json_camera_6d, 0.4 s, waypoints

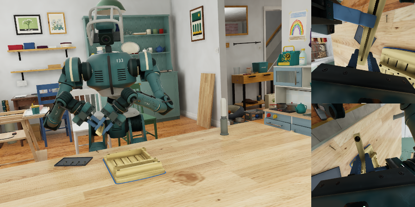R -273 110 1349, 75 63 20, 65 -76 -6, 13. L -254 123 1270, -64 77 5, 76 62 19, 27. Base. Camera 447, -8 -98 -16
{"right": {"position": [-0.273, 0.110, 1.349], "rotation": [-0.115, -0.170, 0.979, 0.646, -0.761, -0.056], "gripper": 0.013}, "left": {"position": [-0.254, 0.123, 1.270], "rotation": [-0.119, -0.158, 0.980, 0.758, 0.624, 0.192], "gripper": 0.027}, "base": [0.000, 0.000, 0.000]}

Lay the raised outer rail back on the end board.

{"right": {"position": [-0.273, 0.110, 1.349], "rotation": [-0.115, -0.167, 0.979, 0.644, -0.763, -0.054], "gripper": 0.000}, "left": {"position": [-0.254, 0.124, 1.270], "rotation": [-0.119, -0.156, 0.980, 0.757, 0.625, 0.192], "gripper": 0.048}, "base": [0.000, 0.000, 0.000]}
